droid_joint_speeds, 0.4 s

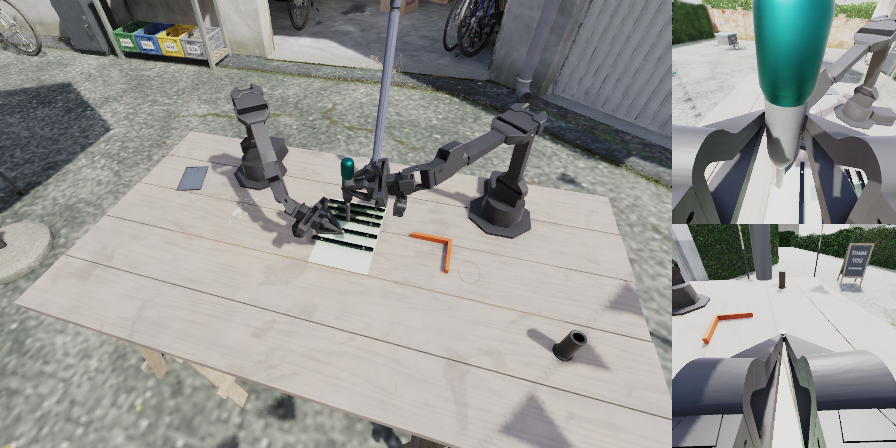R joints 39 22 103 107 39 51, 417 -16 916, 19 94 -29, 98 -18 6, 2. L joints 40 12 83 73 43 99, 408 5 1091, 12 -96 -26, -99 -13 0, 29. Camera 1066 196 1683, -64 -22 -73, -29 96 -3

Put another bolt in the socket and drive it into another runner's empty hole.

[0.09, -0.04, -0.06, -0.04, -0.05, 0.29, 1.00, 0.00, 0.00, 0.00, 0.00, 0.00, 0.00, 0.71]
